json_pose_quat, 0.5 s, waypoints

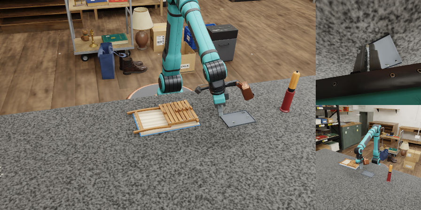R 652 -130 62, 12 19 -97, -83 56 1, 6. Base. Camera 1378 -928 855, -69 43 -58, 53 85 0
{"arm": {"position": [0.652, -0.130, 0.062], "rotation": [0.101, -0.466, 0.877, 0.057], "gripper": 0.006}, "base": [0.000, 0.000, 0.000]}

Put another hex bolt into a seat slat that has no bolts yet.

{"arm": {"position": [0.635, -0.182, 0.068], "rotation": [-0.041, -0.202, 0.979, -0.008], "gripper": 0.000}}
